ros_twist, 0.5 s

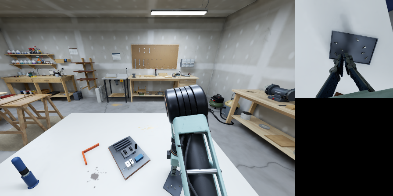R 425 -31 39, 0 1 -100, -98 18 0, 6. Base. Camera 13 135 721, 93 0 -37, 0 -100 0

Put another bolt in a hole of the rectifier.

twist: {linear: {x: -0.008, y: 0.004, z: 0.000}, angular: {x: 0.00, y: 0.00, z: 0.69}}
gripper: {position: 0.005}
cmd_vel: {linear: {x: 0.000, y: 0.000}, angular: {z: 0.000}}
